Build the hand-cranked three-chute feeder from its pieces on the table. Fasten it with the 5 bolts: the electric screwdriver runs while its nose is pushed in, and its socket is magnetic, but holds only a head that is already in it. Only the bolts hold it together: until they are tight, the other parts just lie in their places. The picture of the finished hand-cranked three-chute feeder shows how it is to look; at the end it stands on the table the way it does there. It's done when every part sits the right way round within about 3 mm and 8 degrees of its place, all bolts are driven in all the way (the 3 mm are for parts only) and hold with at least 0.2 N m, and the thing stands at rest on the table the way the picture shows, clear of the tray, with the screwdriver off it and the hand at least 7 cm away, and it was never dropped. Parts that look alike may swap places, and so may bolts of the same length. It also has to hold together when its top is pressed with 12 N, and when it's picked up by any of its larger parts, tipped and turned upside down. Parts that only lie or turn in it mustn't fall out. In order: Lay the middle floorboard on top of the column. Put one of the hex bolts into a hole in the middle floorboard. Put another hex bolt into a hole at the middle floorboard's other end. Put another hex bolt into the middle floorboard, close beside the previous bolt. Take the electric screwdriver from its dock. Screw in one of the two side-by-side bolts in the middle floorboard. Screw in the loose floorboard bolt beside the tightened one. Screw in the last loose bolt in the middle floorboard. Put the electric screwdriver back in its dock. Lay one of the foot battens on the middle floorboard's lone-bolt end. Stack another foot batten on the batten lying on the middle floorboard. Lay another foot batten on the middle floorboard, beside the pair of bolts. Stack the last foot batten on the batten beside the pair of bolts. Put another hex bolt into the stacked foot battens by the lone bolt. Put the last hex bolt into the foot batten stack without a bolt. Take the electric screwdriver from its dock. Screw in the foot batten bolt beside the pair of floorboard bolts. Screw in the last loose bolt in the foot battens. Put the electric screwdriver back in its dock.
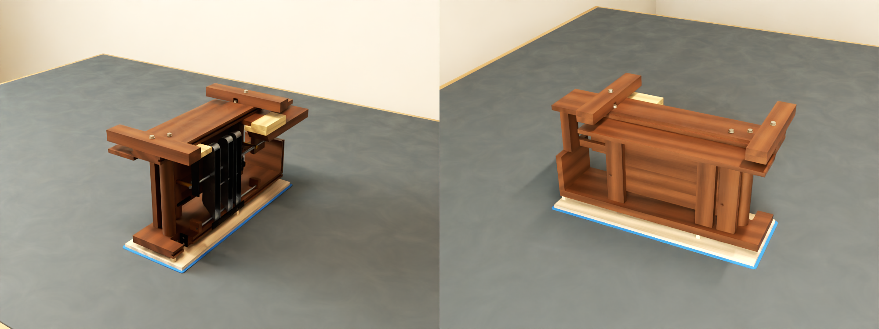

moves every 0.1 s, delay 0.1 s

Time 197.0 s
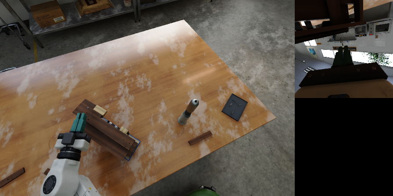C562 R436627299502510599400501502006e505599201 E476562

R500503499
hold
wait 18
R501500500
R501502499
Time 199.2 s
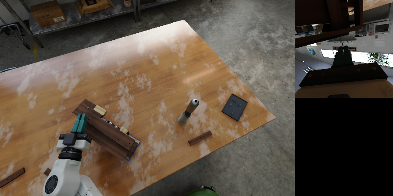C562 R436628299502510599400501501006e505599203 E476562

R501504499
R501505499
R501505500
R501504500
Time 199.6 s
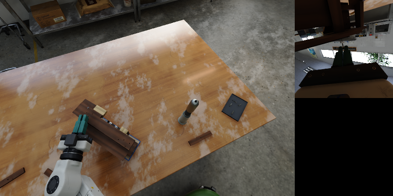C562 R436630299502510599400501501006e506600203 E476562

hold
R500501501
R500501501
R500501500
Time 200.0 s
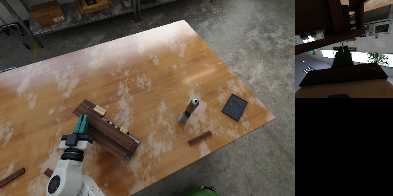C562 R436631299502510599400501502006e506600204 E476562

hold
R500501500
R500501500
hold
R500500500
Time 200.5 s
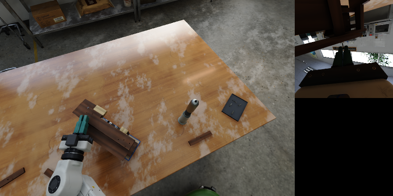C562 R436632299502510600400501501006e506600204 E476562

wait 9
R501498500
R501498499
hold
R500499499
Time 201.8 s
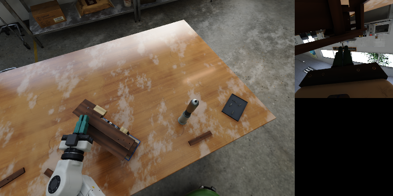C562 R437631299502510599400501501006e506600204 E476562

hold
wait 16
R501500500
R502500501
R501500501
